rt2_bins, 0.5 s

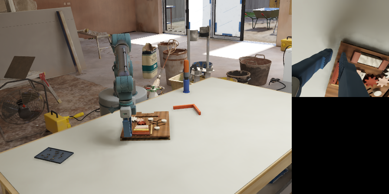R 583 -415 39, 1 1 -100, -71 70 0, 24. Base. Camera 1691 -1251 713, -71 62 -34, 67 74 -5

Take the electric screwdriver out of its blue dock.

0 127 127 151 126 128 130 92 128 128 128
